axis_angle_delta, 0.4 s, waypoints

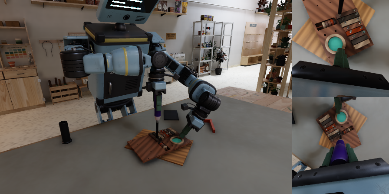R 475 -33 200, 1 0 -100, 94 -34 1, 34. L 533 72 44, -34 -41 -84, -76 64 -1, 0. Base. Camera 1022 -445 472, -80 51 -31, 55 83 -3

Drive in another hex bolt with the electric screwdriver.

right position: 0.1 0.0 0.0; gripper: 2.0
left position: -0.2 0.2 -0.9; rotation: 0.95 0.28 0.12 0.8; gripper: 0.0
base: 0.0 0.0 0.0
